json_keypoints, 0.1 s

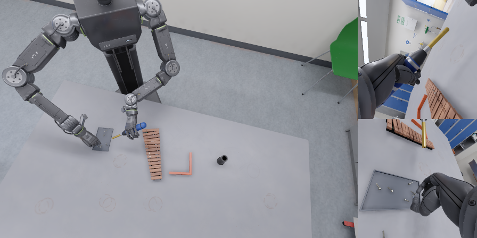R 485 -313 47, -7 -5 -100, 83 54 -9, 4, tips 14 27 91, 15 51 92, 5 36 62, -8 34 55, -17 33 50. L 565 -88 124, 66 11 -74, -65 57 -50, 0, tips 14 -48 100, 18 -59 104, 4 -34 103, -10 -49 102, -23 -48 91. Base. Camera 946 -28 1137, -35 19 -92, 37 93 5
{"right": {"points": [493.5, -307.2, 166.5, 474.4, -319.5, 48.1, 494.7, -306.4, 45.9], "thumb": [14.2, 27.1, 90.9], "index": [15.2, 51.5, 91.7], "middle": [5.2, 36.4, 62.1], "ring": [-8.3, 34.0, 55.5], "little": [-17.4, 32.7, 49.7]}, "left": {"points": [486.0, -101.0, 213.7, 558.6, -82.4, 119.4, 571.7, -93.8, 129.3], "thumb": [13.8, -47.6, 100.5], "index": [18.1, -58.9, 104.0], "middle": [3.6, -33.8, 102.7], "ring": [-10.3, -49.0, 102.4], "little": [-23.1, -47.9, 90.7]}, "base": [0.0, 0.0, 0.000]}

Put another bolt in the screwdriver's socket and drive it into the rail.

{"right": {"points": [493.4, -307.0, 166.6, 474.1, -319.5, 48.2, 494.7, -306.1, 46.0], "thumb": [14.3, 27.5, 90.9], "index": [14.9, 51.1, 91.8], "middle": [5.2, 36.4, 62.2], "ring": [-8.3, 34.1, 55.1], "little": [-17.2, 32.6, 49.7]}, "left": {"points": [485.6, -100.8, 215.1, 557.9, -82.3, 120.6, 571.0, -93.8, 130.5], "thumb": [13.3, -59.6, 94.4], "index": [18.4, -55.7, 103.0], "middle": [4.9, -29.3, 100.1], "little": [-23.1, -47.9, 90.6]}, "base": [0.0, -0.1, 0.000]}
